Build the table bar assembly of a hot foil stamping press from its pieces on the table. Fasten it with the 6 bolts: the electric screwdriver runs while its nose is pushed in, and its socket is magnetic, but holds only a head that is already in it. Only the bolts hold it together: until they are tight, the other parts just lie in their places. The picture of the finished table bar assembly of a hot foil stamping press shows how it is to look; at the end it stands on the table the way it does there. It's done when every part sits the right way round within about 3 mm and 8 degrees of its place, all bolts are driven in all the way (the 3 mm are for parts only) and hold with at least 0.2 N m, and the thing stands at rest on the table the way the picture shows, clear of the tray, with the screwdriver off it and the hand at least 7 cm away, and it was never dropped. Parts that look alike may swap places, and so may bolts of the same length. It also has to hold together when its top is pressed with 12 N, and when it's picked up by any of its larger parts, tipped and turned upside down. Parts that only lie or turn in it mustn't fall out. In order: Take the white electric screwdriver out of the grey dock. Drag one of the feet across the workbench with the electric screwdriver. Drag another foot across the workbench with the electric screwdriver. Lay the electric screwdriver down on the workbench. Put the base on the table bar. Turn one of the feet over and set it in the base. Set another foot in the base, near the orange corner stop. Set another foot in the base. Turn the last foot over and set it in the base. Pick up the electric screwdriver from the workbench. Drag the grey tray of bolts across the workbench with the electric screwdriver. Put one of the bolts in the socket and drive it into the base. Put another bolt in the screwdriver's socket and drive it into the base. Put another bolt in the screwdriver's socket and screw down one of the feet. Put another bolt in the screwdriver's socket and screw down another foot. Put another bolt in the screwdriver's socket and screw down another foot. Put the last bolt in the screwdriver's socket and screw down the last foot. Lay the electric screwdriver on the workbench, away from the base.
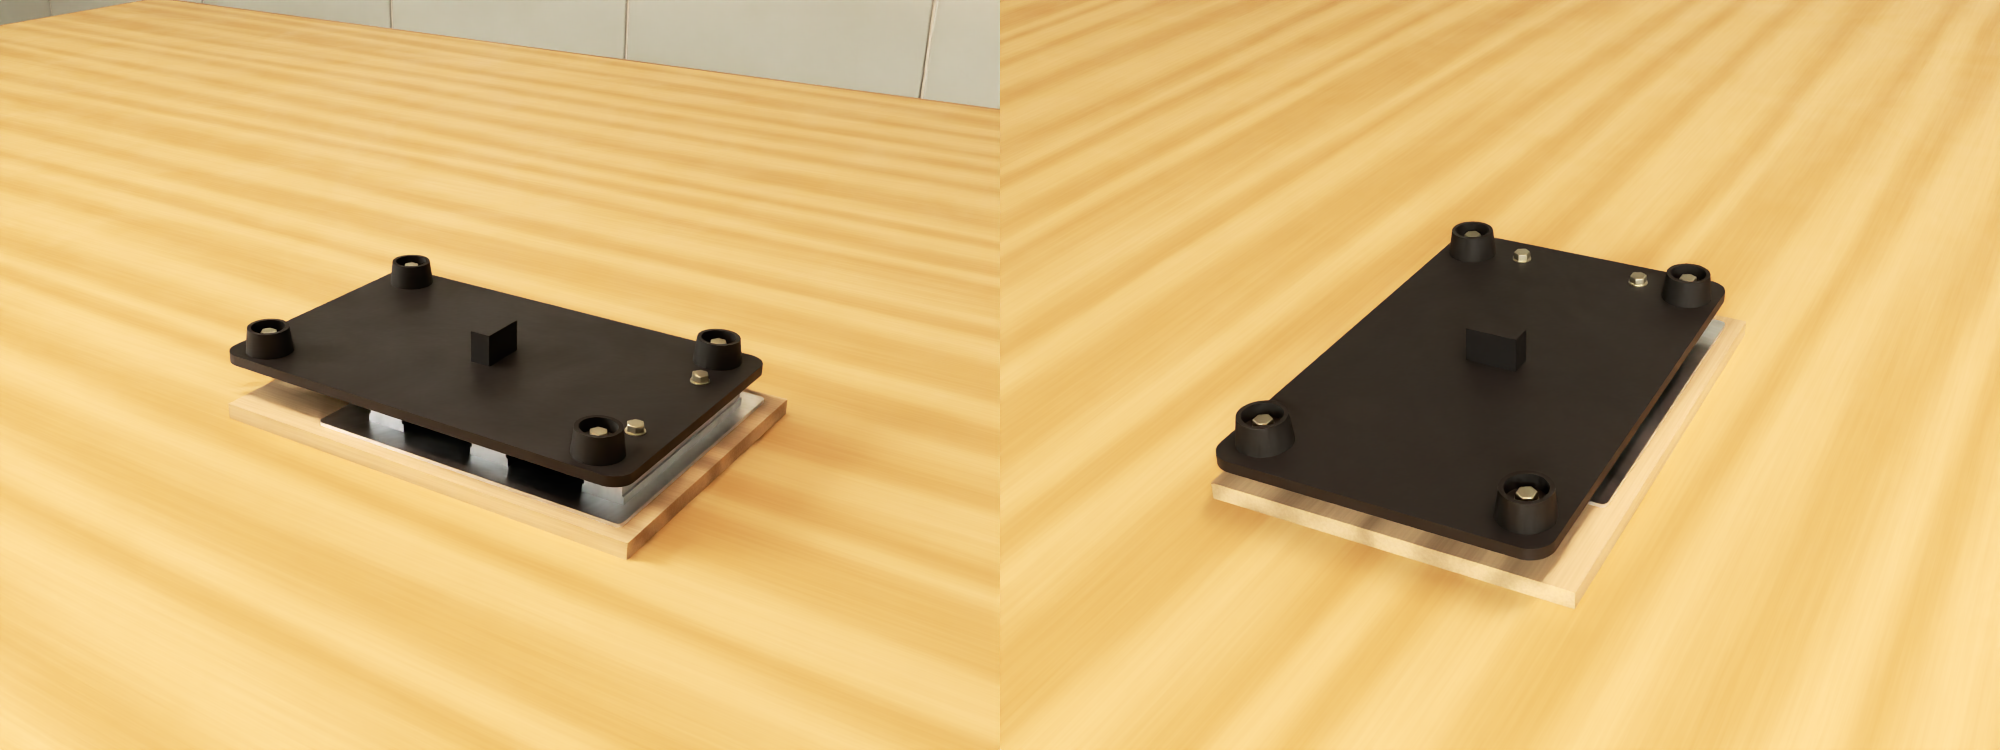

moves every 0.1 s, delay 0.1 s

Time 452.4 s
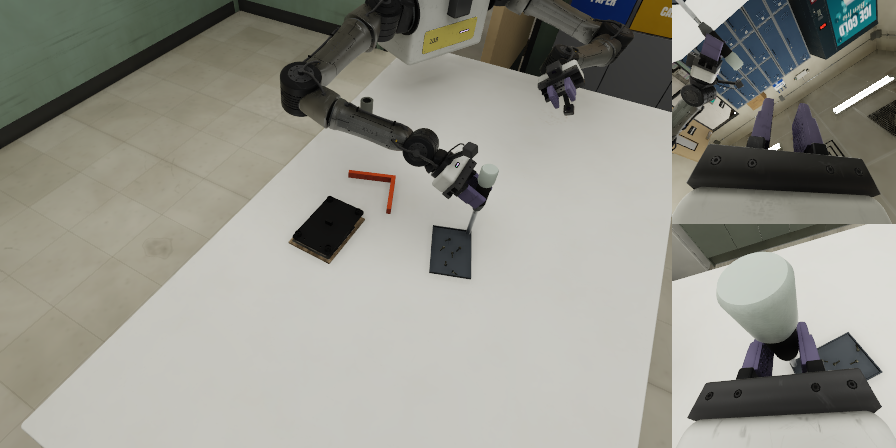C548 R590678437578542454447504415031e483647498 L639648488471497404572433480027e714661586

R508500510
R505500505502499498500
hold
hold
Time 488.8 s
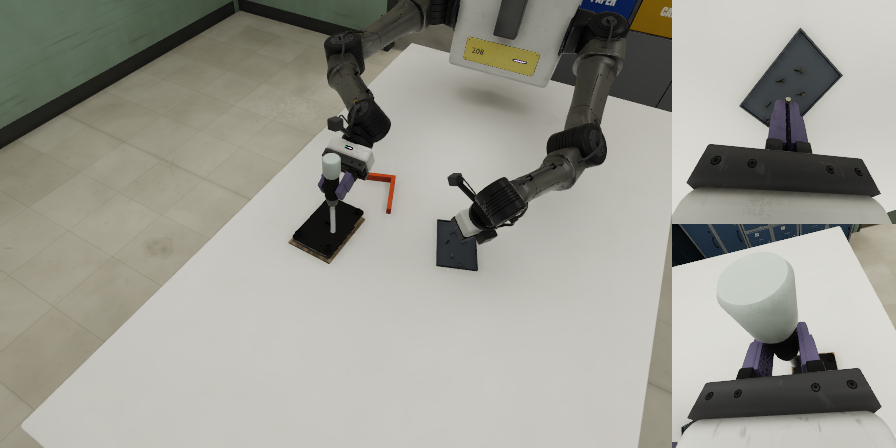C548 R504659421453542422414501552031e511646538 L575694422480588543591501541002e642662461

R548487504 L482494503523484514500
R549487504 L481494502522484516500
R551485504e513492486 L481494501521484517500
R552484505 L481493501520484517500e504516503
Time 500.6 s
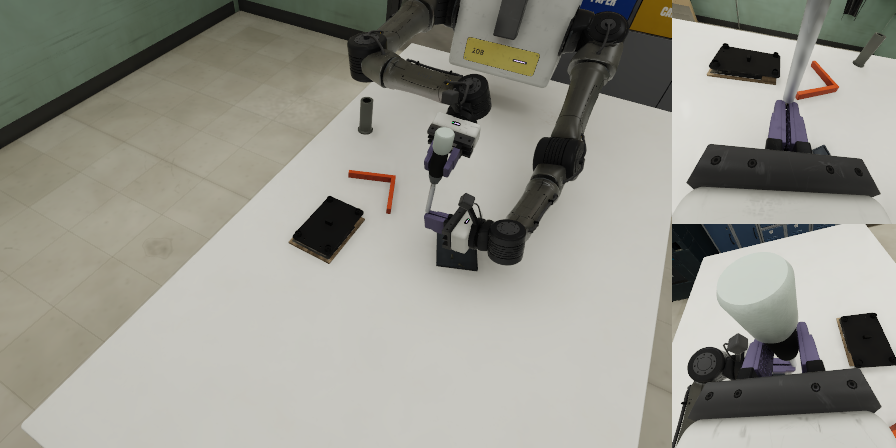C548 R554649426452541422415500552031e525640525 L555688428421522558559500581002e641677467

R500501500
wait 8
R500502500
R500503500
R500504500
R499505500
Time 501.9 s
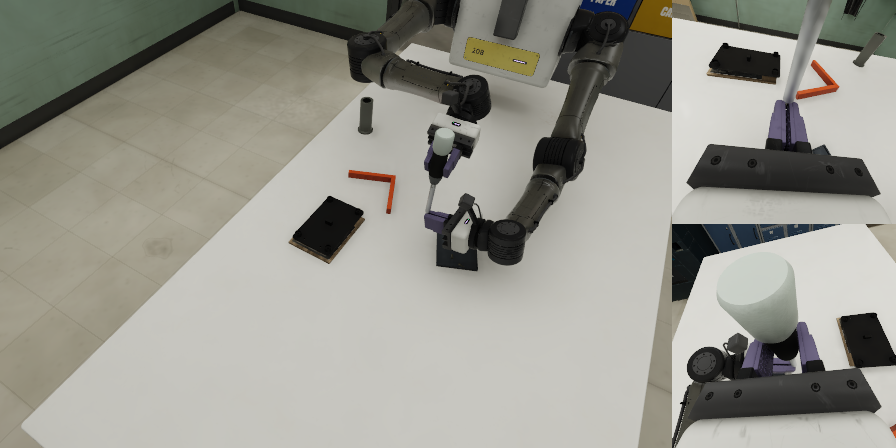C548 R554650426452541422415500552031e525641525 L555689428421522558559500581003e641677467

R499505500
R500504500
R500503500 L499498500502500503500
L498498500505500507500
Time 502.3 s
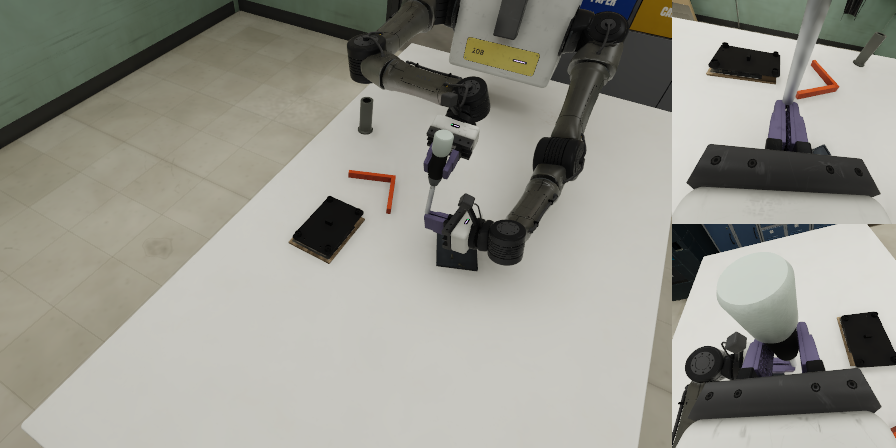C548 R554651426452541422415500552031e524641525 L555689428421522558559500580002e640677467

R500503499 L497499500506500509500
L497499500506500509508
L498499500506499508500
L498498500506499508500
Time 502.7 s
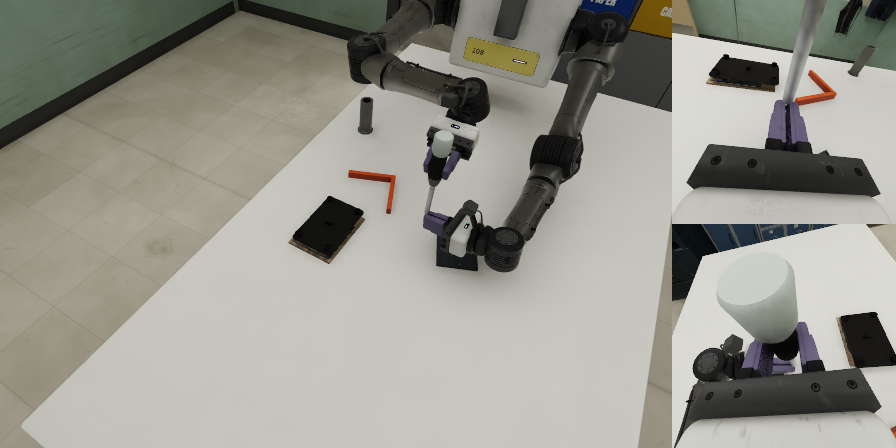C548 R554651426452541422415499552031e524641525 L555689428420507559560500580003e638676468

L498498500504500505500
hold
hold
hold
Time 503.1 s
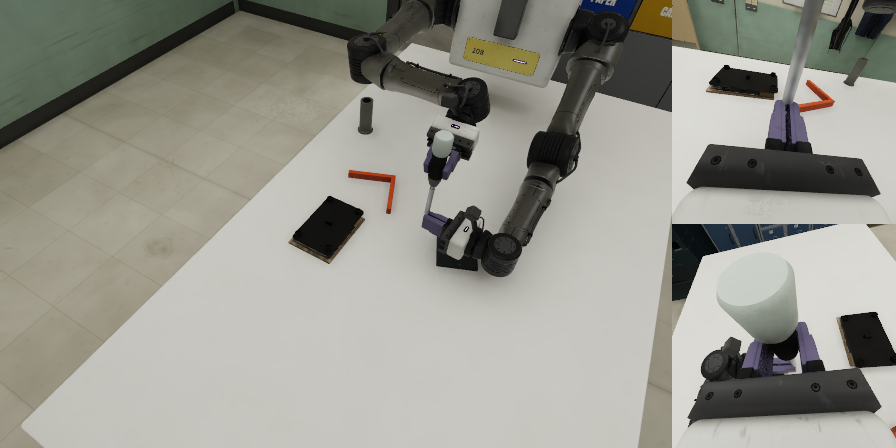C548 R554651426452541422415500552031e524641525 L554689428420500560560500580003e636674468

R500501500 L500499500500499501500
R500499499
R500499499
hold
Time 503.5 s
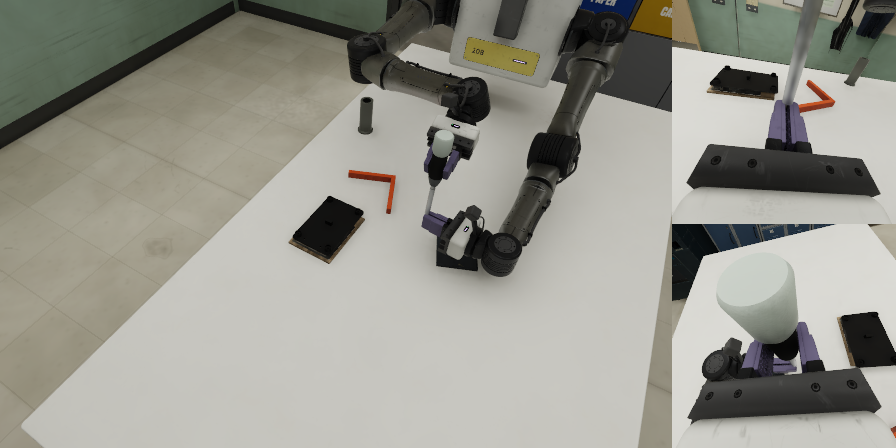C548 R554650426452541422415500552031e525641525 L554689428419500559559501581002e637675468

hold
L500499500501500500508
hold
hold
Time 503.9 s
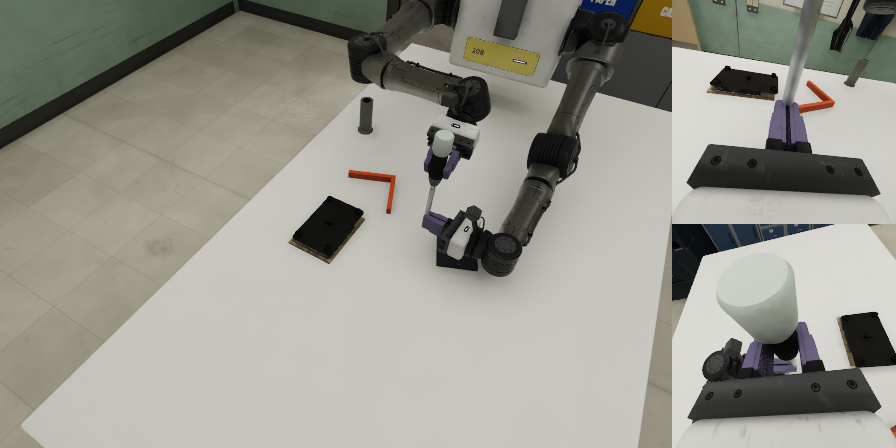C548 R554650426452541422415500552031e525641525 L554689429419499559559500581002e637675468

L499499499
hold
hold
R500500500
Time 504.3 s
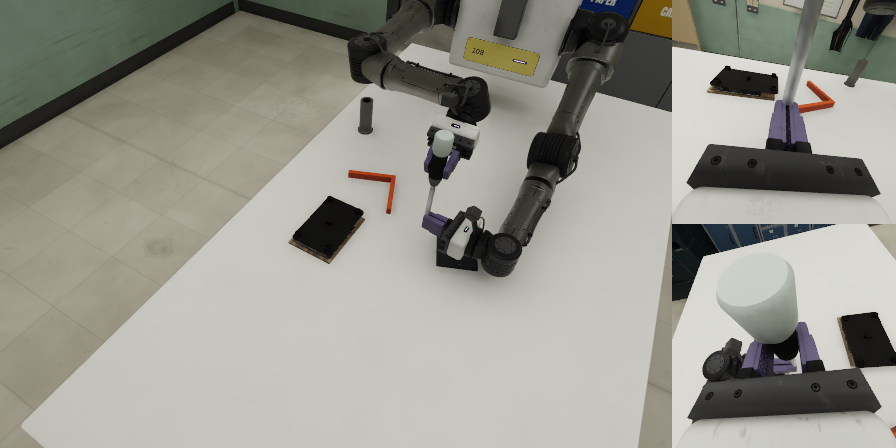C548 R554650426452541422415500552031e525641525 L554689428419499559559500581002e636675468

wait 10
L500500500500500500515
L500500500500500500508
hold
hold
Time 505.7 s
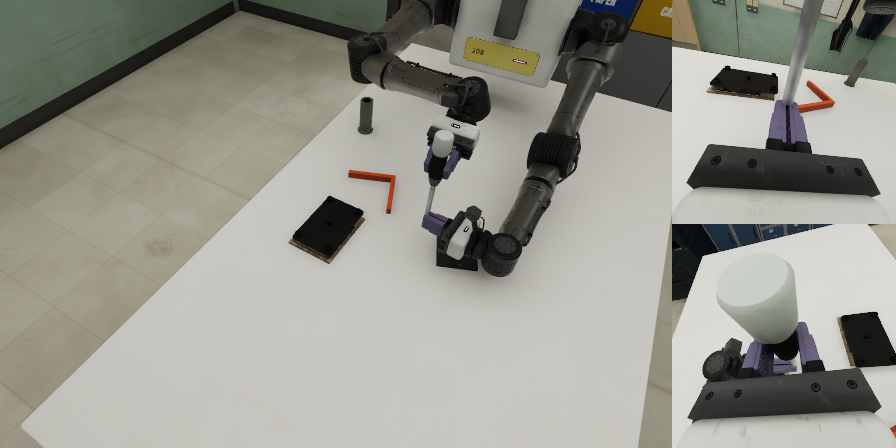C548 R554651426452541422415500552031e525641525 L554689428419499559559500581002e637675468

hold
hold
R499497500 L502499498
R500493499 L505499496
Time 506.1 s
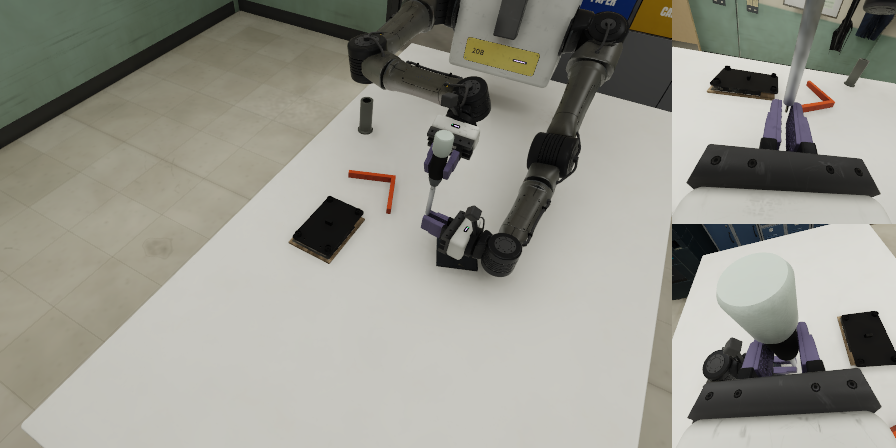C548 R554651426453542422415500552031e525641525 L554689428419499559559500581010e637675468

R496490499 L508500494496501500500
R490488498 L509502494488502499500
R478492498 L508502494481504498500
R466502498 L506503496476506497500
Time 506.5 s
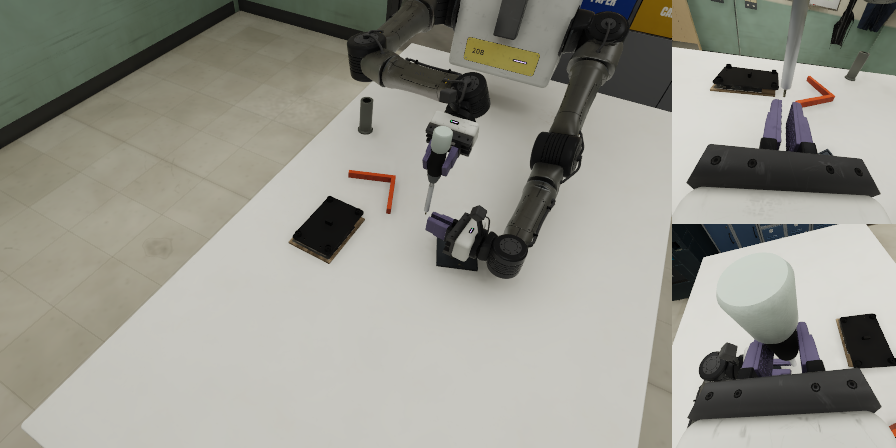C548 R551647425453542422415500552031e523639526 L558689426420507560561509579010e638672466

R458510497 L507503498473507497500
R456513495 L509504500472508497500
R458514494 L510505502472509497500
R458514495e487505512 L510505501472510497500
